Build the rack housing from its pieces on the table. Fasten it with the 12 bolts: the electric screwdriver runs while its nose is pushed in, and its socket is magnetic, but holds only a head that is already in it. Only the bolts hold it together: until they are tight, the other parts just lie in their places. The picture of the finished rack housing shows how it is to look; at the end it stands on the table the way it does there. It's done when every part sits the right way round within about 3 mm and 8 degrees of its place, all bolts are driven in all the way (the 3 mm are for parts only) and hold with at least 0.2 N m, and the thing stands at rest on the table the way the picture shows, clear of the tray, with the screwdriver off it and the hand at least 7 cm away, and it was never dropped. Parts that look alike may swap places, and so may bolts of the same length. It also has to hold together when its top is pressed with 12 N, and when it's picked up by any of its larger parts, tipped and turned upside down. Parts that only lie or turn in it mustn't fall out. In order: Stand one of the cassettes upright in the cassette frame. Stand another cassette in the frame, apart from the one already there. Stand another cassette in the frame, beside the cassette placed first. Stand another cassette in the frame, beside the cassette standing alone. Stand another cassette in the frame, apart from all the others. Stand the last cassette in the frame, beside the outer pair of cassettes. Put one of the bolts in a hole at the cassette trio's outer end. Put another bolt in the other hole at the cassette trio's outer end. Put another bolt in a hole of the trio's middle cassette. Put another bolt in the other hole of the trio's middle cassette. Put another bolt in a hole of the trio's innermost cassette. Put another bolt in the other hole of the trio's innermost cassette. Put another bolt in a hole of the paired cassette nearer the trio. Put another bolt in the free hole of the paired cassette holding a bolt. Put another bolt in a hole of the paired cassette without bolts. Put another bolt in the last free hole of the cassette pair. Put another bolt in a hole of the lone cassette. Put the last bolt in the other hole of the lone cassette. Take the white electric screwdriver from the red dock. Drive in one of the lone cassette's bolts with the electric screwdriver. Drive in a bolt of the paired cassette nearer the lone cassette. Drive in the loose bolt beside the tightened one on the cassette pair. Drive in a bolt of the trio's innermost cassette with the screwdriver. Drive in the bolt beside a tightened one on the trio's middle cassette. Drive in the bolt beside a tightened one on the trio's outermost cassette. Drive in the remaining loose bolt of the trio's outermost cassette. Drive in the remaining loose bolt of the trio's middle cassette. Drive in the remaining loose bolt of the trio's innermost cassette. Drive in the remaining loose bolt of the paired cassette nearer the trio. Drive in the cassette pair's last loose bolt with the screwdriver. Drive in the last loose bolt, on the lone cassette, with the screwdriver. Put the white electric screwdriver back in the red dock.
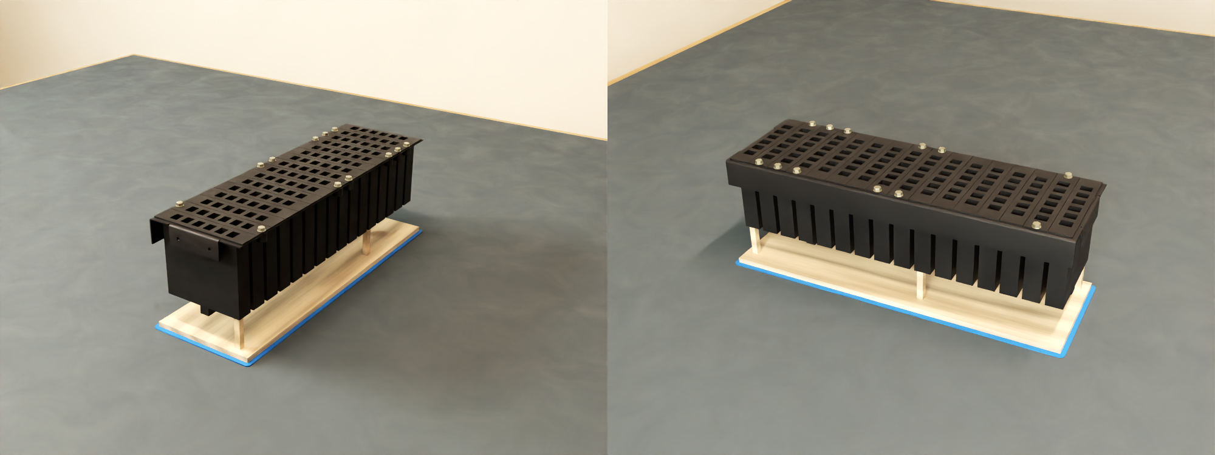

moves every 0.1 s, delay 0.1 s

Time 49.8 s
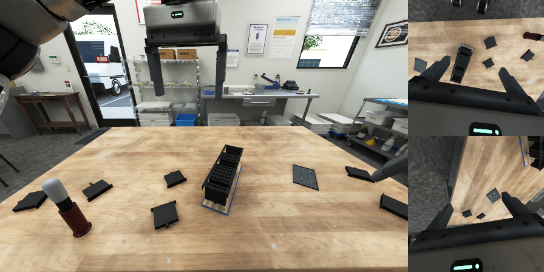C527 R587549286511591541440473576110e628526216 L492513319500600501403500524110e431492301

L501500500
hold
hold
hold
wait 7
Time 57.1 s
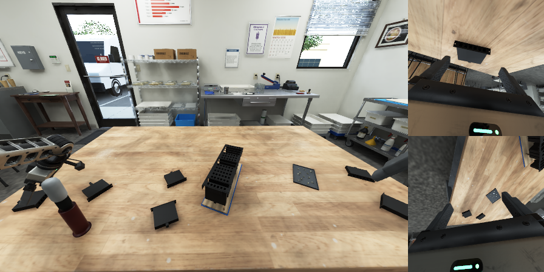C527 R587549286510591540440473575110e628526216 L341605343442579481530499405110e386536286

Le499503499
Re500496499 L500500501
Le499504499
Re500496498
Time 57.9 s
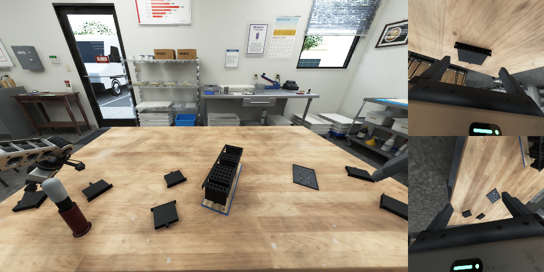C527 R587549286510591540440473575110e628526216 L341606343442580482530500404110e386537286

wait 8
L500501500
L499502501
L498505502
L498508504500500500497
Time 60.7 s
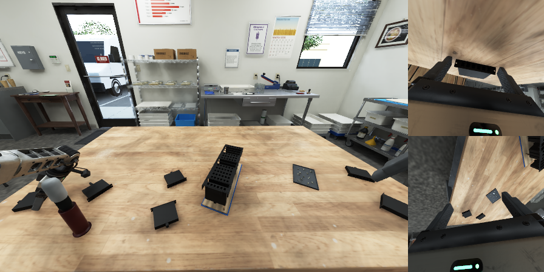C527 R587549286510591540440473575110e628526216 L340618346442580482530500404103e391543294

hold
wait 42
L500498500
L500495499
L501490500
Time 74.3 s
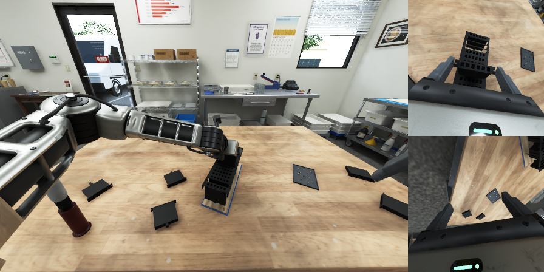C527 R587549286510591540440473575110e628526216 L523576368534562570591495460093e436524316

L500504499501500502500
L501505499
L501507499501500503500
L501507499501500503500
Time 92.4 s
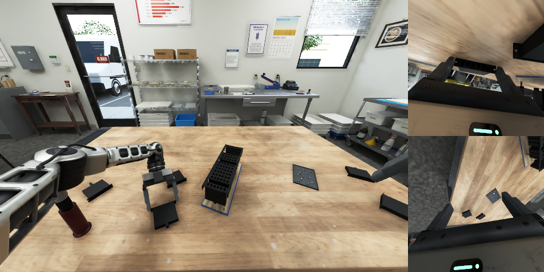C527 R587549286510591540440473575110e628526216 L461618336528570434592500539093e419551311

L500490500501500500500
L500485501e495488500
L502477502503501501500
L504469504505502502500
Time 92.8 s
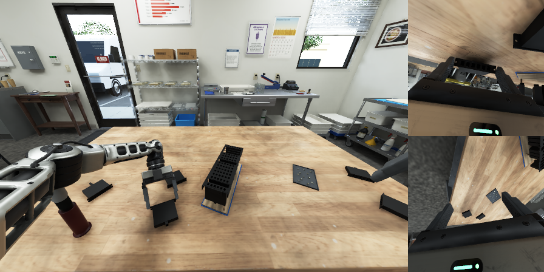C527 R587549286510591540440473575110e628526216 L461614336528571435592499539093e417548311

L507462506509503502500
L509459508513505502500
L513457512516506503500
L517455517518507503500
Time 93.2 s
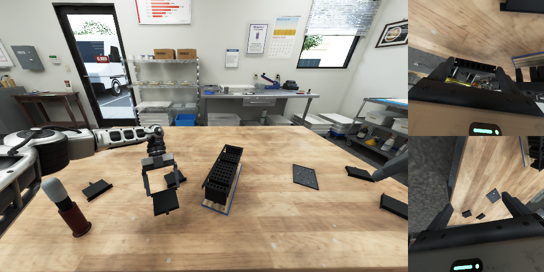C527 R587549286510591540440473575110e628526216 L464599338522580444594497534093e413538310

L522456521521507503500
L527459523522508502500
L531464525523508501500
L534469528524508500500
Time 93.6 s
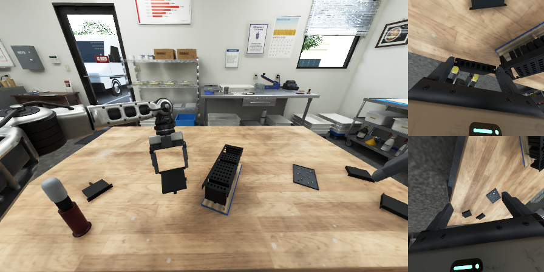C527 R587549286511591540440473575110e628526216 L473581347514594468597493522093e417527311

L537474531525508500500
L541479532526509499500
L545484533526509497500e523487504
L548489534527509495500
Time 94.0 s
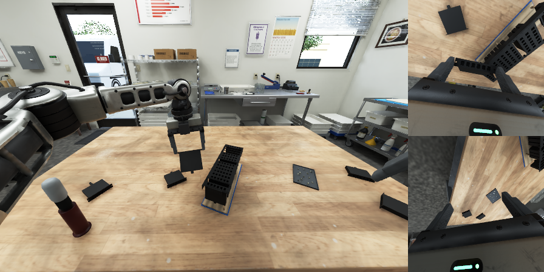C527 R587549286511591540440474575110e628526216 L489569360512599502599488506093e426519313

L548493536528510493500
L547496536529510492500
L543498534530510490500
L540501530529510488500
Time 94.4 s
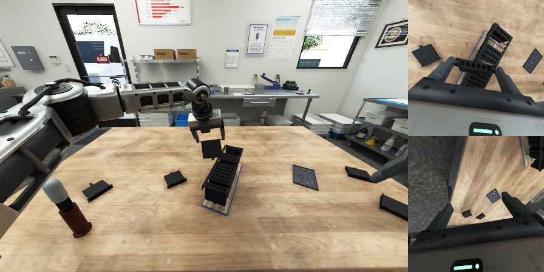C527 R587550286511591540440474575110e628526216 L509566375523589539597481486093e435519315

L534504524526510488500
L527507517522508490500
L517508511516506492500
L510508506510505494500
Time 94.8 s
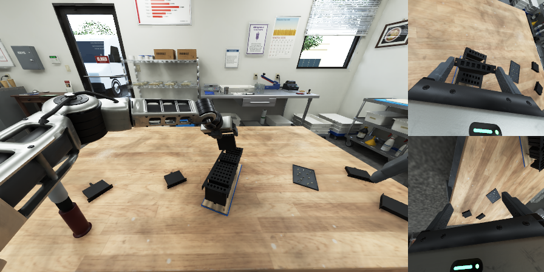C527 R587550286510591540440473575110e628526216 L524567385542564564590476465093e437524317

L503508503506503497500e498507501
L501506501
hold
hold
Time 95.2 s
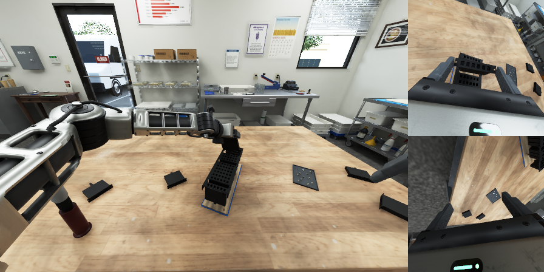C527 R587550286510591540440473575110e628526216 L526570387549555568587475458093e436528317

L499501500
hold
hold
hold
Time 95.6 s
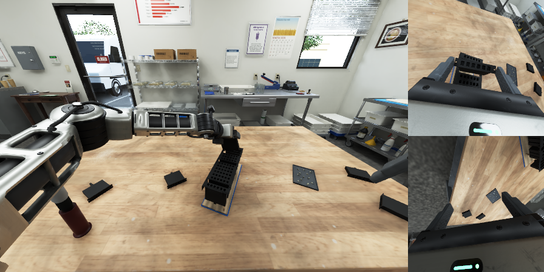C527 R587550286510591540440473575110e628526216 L526570387549555568587475458093e436528317

hold
hold
L500499500
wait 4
L501501500
L502503500
L502505500
L502505500
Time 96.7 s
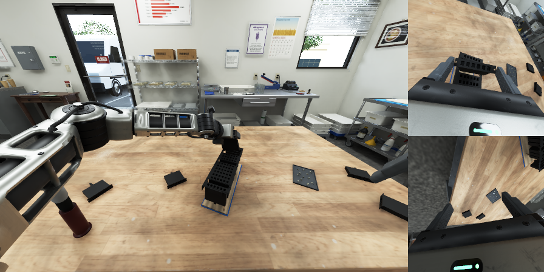C527 R587550286510591540440473575110e628526216 L527571387549555568587475458093e437529317

L501504500
L501503500
L501503500
L501503500
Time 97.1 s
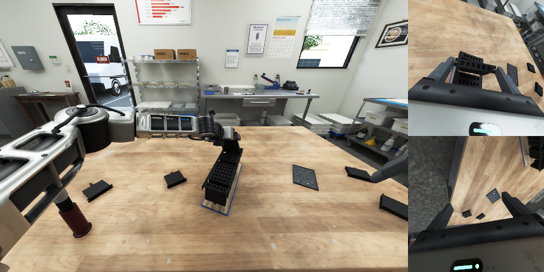C527 R587550286510591540440473575110e628526216 L527573387548555568587475458093e437530317

L500502500
L499501500
L499501499
L499501498
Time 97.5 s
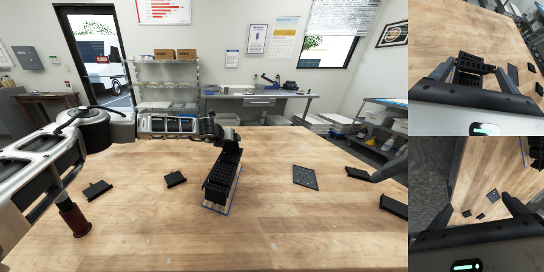C527 R587550286510591540440473575110e628526216 L527574387549555568587475458093e438530317

L500501499500500501500
L500502501498500503500
L502503503496500505500
L504503504495500508500
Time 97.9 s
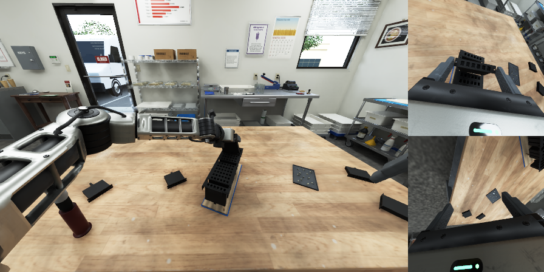C527 R587550286510591540440473575110e628526216 L527574387548556568588476458093e438530317

L505503504495500510500
L506502503496500510500
L505502503497500510500
L505502502498500509500
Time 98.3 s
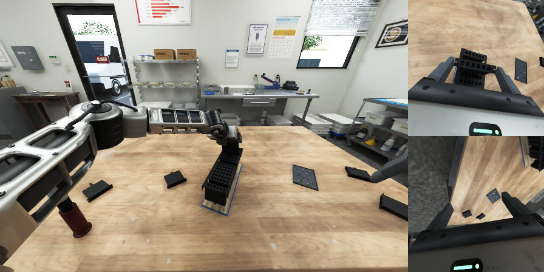C527 R587550286510591540440473575110e628526216 L529576389540567563590485459093e446527318

L504503501499499508500
L504504501500499507500
L502504501500500504500
L501502500
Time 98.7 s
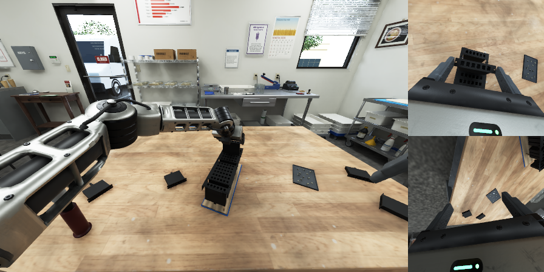C527 R587550286511591540440473575110e628526216 L532577389531572562592495460093e454527317

hold
hold
hold
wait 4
L500500500500500501500
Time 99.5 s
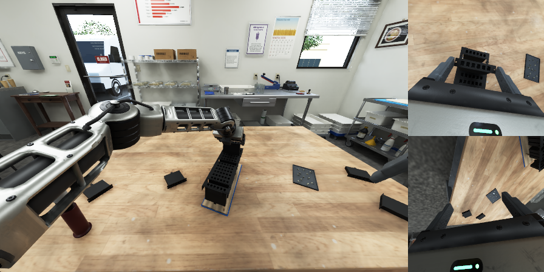C527 R587550286510591540440473575110e628526216 L532577389531573561591496460093e455527317

L500501500
L501503501501500501500
L501505500501500502500
L502506500501500502500
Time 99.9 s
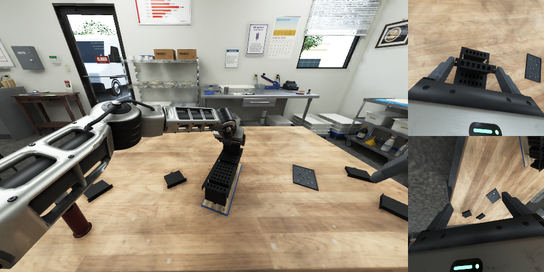C527 R587550286510591540440473575110e628526216 L532578389529573562592497460093e455527317

L502507500501500502500
L502507500
L502508500501500501500
L501510500
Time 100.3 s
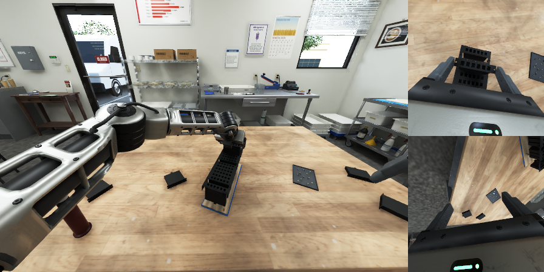C527 R587550286510591540440473575110e628526216 L533581389527573562592500460093e457528317

L501511500
L500511500
L500510500
L500510500
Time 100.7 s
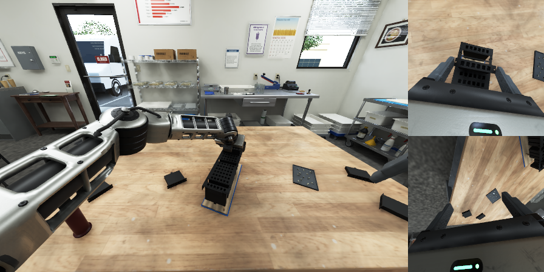C527 R587550286510591540440473575110e628526216 L533586389527573563592500460093e458531317

L500509500
L500508500
L500507500
L500506500
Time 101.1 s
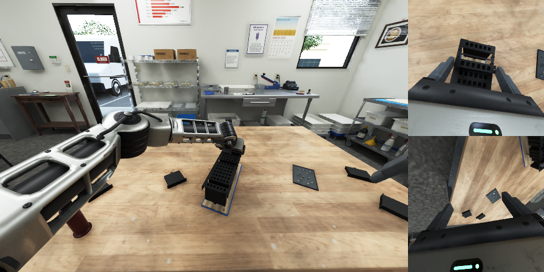C527 R587550286510591540440473575110e628526216 L533589389527573563592500460093e458533317

L500505500
L500504500
hold
L500501500500500500514e502497499
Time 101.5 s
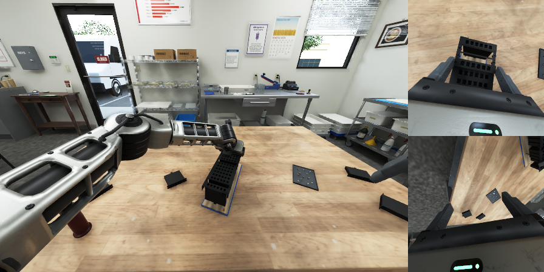C527 R587550286510591540440473575110e628526216 L533592389527573563592500460093e459534317

L500501500500500500510
hold
hold
hold
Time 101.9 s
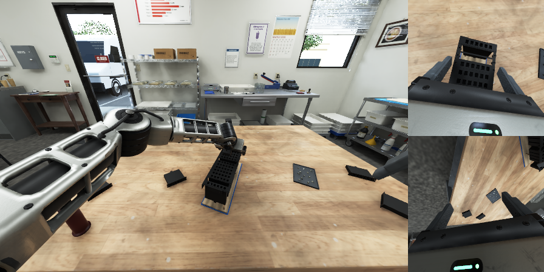C527 R587548286510591540440473575110e628525216 L533590389527573563592500460103e459531317

hold
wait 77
L500499500
L500496499
L499492497500500500505
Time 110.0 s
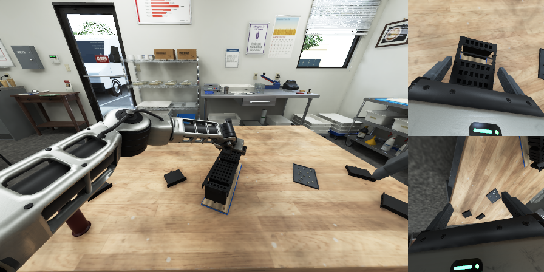C527 R587548286510591540440473575110e628525216 L533590389527573563592500460103e459531317

L496488495
L492485492499500501500
L486482487498500501500
L479480482498500501500
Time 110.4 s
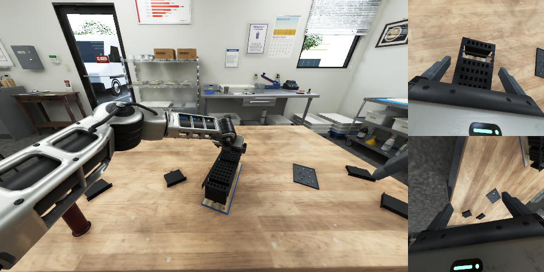C527 R587548286510591540440473575110e628525216 L531584386527574562592501460108e456528317

L472481477497499501500
L466482472496499502500
L461483468496499503500
L458483466496499503500e456479488
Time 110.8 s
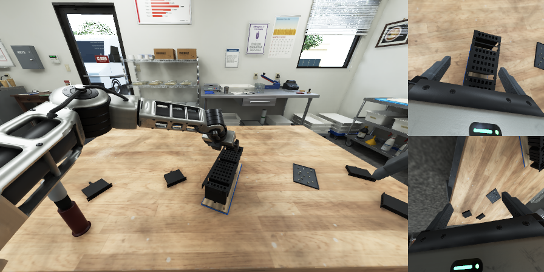C527 R587548286510591540440473575110e628525216 L518576376525577559592501461108e442520316

L457483466495499503500
L457483466495499503500
L458484466495500503500
L459484466495500503500
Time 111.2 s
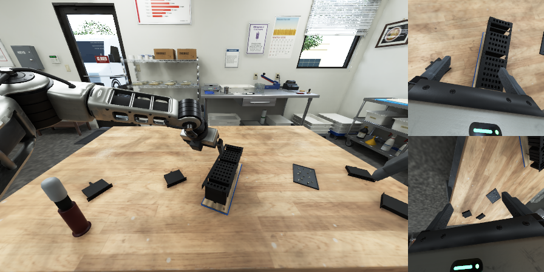C527 R587548286510591540440473575110e628526216 L500569361521581555592502462108e423513310

L458485466495499503500e461493475
L457485466495499503500
L457484466495499503500
L457483466495499503500
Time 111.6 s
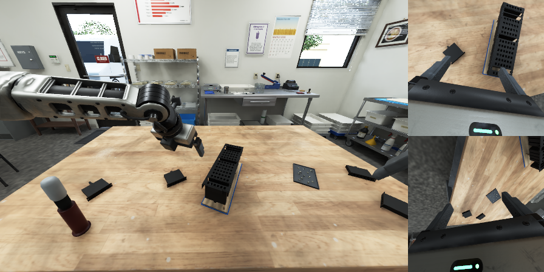C527 R587548286510591540440473575110e628525216 L482562347518585550592503462108e406510300

L457482465495499503500
L458482465495499503500
L460483467495500503500e471512469
L464485470496500503500
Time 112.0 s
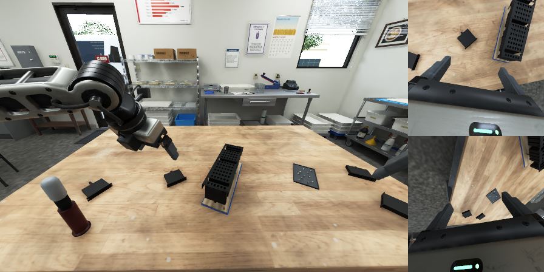C527 R587548286510591540440473575110e628525216 L464554332514588545593504463108e390514287

L469488474496499503500
L476492480
L484494487498500502500
L490497492498500501500
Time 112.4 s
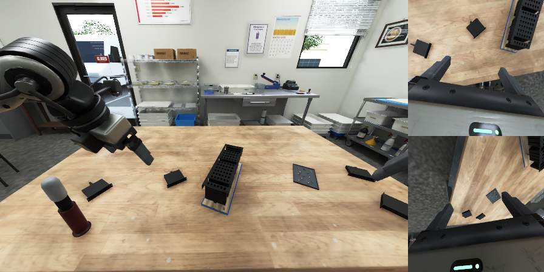C527 R587548286510591540440473575110e628526216 L453550322511590542593505463108e382521277

L495499497
hold
hold
hold
hold
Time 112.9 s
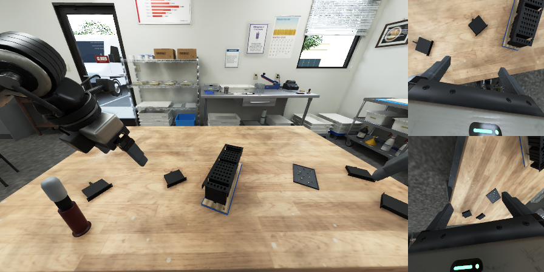C527 R587548286510591540440473575110e628526216 L451550321511591541593505463108e381522275

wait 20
L501500500 B500500497
R502500498500501500500 L503500501500501500500 B500500491
R505500494500502500500 L507500503500502500500 B500500483
R507500491500503500500 L510500504500503500500 B500500475
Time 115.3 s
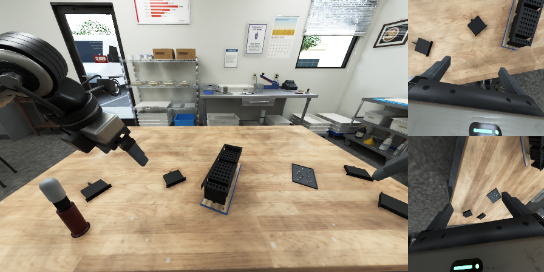C527 R587548286511591540440474576110e628526216 L451550321511591540593505463108e381522275

R508500489500503500500 L513500505500503501500 B500500466
R508500488500504500500 L514499506500504500500 B500500458
R509500487500504500500 L514499505500504500500 B500500451
R508500488500503500500 L513500504500503500500 B500500445
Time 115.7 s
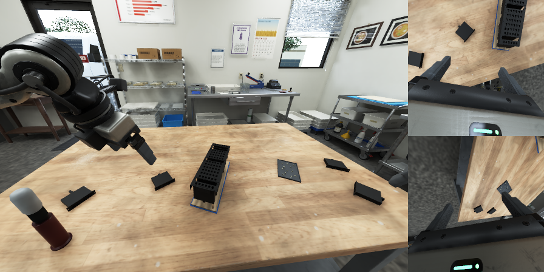C527 R590548282513591540444474578110e628528211 L456550323512591540591506458108e384518279

R507500489500503500500 L512500504500503500500 B500500438
R506500490500503500500 L511500504500503500500 B500500433
R505500491500503500500 L510500504501503500500 B500500428
R505500491500503500500 L509500503501503500500 B500500424
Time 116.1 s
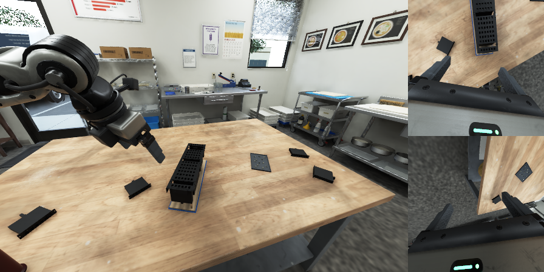C527 R593548277514591539447473581110e628531207 L461550325514591539589506454108e387515282

R505500492 L509500502 B500500420
R504500494500502500500 L508500502500502499500 B500500418
R503500495 L506500502 B500500416
R502500496 L503500501500501500500 B500500415
